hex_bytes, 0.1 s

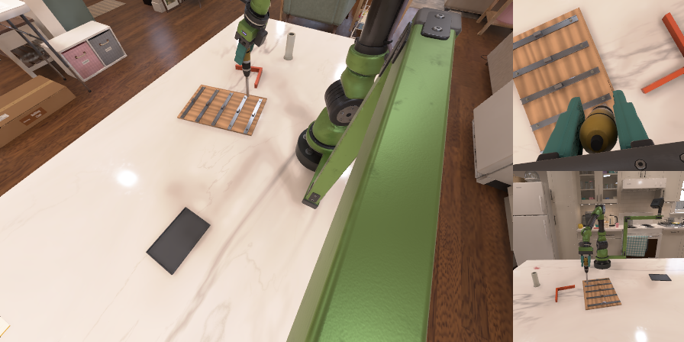R -48 349 657, -35 91 21, 51 -1 86, 35. Camera 530, 0 87 50, 100 0 0

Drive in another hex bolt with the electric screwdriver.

82E7FB82C800800800BC9
